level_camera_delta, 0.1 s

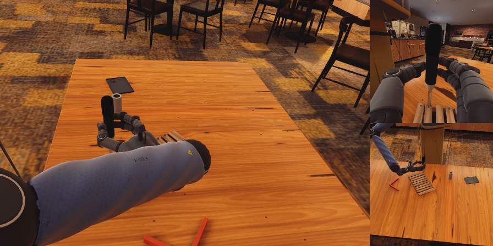R -166 529 694, -72 0 70, 70 0 72, 23, tips 0 -22 177, 15 23 178, -15 23 177. Base. Camera 708, 6 58 81, 100 -10 0

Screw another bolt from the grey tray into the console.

R502500501500500500485t500523490i500480493m500482494 B500500500
